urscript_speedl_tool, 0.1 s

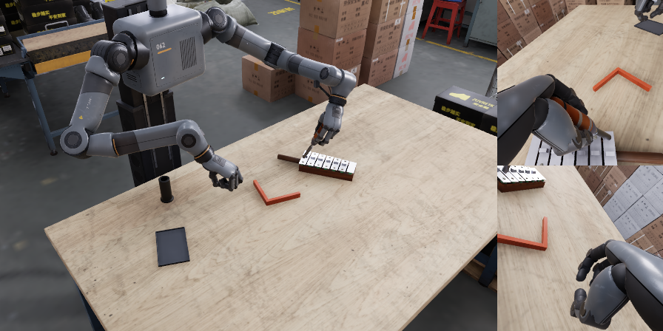R -77 858 1046, 0 100 0, 98 0 -20, 3, tips 17 33 107, 25 60 109, 6 44 75, -13 41 67. L 250 830 1304, -38 91 15, -3 -17 98, 22, tips 16 -26 123, 25 -64 124, 6 -64 124, -14 -43 56. Base. Camera 991, 0 59 81, 100 1 0

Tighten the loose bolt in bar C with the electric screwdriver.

speedl(in_tool([0.000, 0.000, 0.000, 0.00, 0.00, 0.00]), a=5) # right
rq_move(249) # right
set_thumb([0.000, 0.000, 0.000]) # right
set_index([0.000, 0.000, 0.000]) # right
set_middle([0.000, 0.000, 0.000]) # right
set_ring([0.000, 0.000, 0.000]) # right
speedl(in_tool([0.036, 0.087, -0.034, 0.22, -0.35, 0.02]), a=5) # left
rq_move(236) # left
set_thumb([0.000, 0.000, 0.000]) # left
set_index([0.000, 0.000, 0.000]) # left
set_middle([0.000, 0.000, 0.000]) # left
set_ring([0.000, 0.000, 0.000]) # left
set_base([0.000, 0.000, 0.00])
